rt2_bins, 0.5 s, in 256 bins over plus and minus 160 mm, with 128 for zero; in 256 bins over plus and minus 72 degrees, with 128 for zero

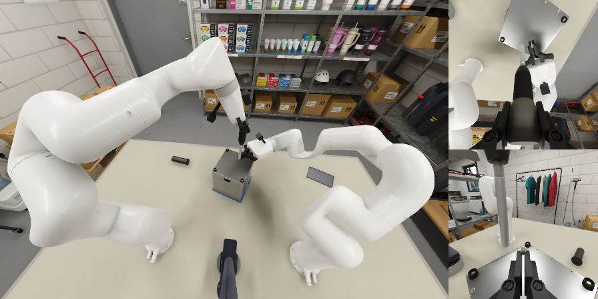R 409 -26 1013, -50 87 -3, 87 50 0, 2. L 373 -13 1225, 6 -42 -91, 99 14 0, 34. Camera -81 9 1568, 68 8 -73, 11 -99 0

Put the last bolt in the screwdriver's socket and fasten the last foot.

0 127 129 127 128 128 128 250 144 133 137 128 128 128 198
